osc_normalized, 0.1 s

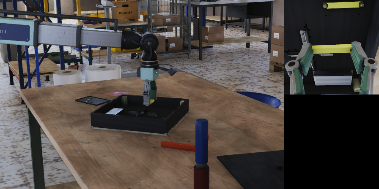R 722 -271 106, 0 1 -100, -69 -73 -1, 63. Base. Camera 16 -1910 583, 37 90 -25, 92 -38 -2

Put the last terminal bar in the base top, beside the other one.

[0.004, -0.029, -0.048, 0.000, 0.000, 0.000, -0.10, 0.000, 0.000, 0.000]
